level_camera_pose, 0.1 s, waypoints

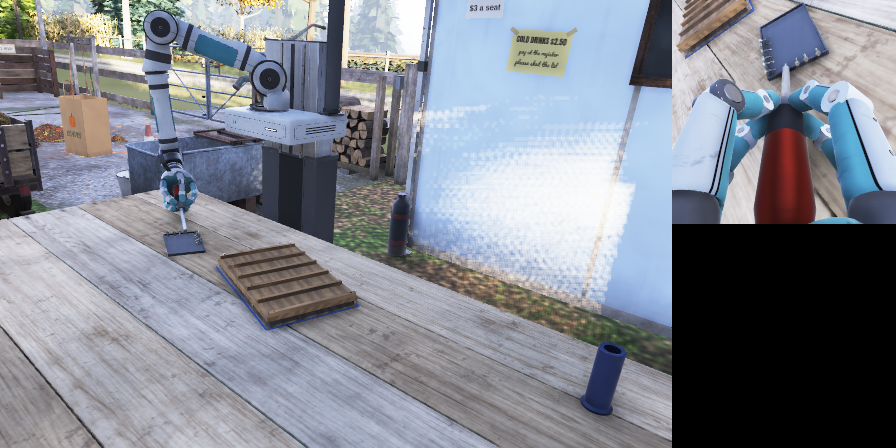R -448 476 1408, 37 38 -85, -30 91 28, 21, tips 0 -19 145, 19 -6 145, 11 15 145, -10 14 145, -16 -5 146. Base. Camera 1293, 2 34 94, 100 -5 0
R388619602537538415470591528021t500500500i500500500m500500500r500500500l500500500 B500500500

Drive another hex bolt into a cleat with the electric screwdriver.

R388620601537538415471591528006t503521486i473513480m486473479r518477479l522505486
